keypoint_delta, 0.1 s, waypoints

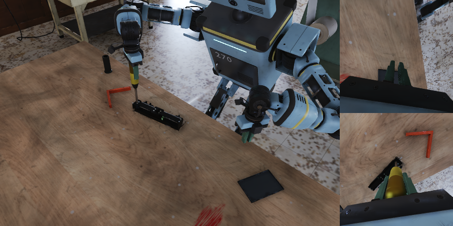R -156 656 956, 0 100 0, -43 0 90, 35. L 307 757 659, 0 100 0, 96 0 27, 11. Base. Camera 879, 0 68 73, 100 -1 0

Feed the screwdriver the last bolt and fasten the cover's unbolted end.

R501498501495500508502500490 L500500501 B500500500
